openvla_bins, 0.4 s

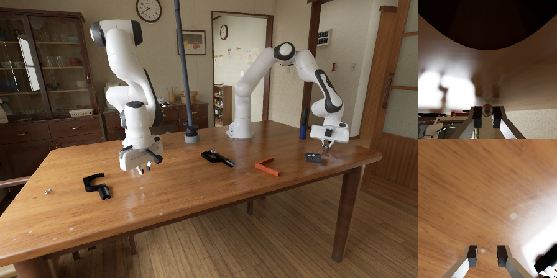R -273 130 938, 5 95 31, -56 28 -78, 26. L 688 37 1280, -32 93 -18, 80 16 -58, 13. Camera 1218, -3 -95 -30

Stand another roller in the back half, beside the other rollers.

64 138 101 129 173 144 81 127 128 127 134 129 124 84
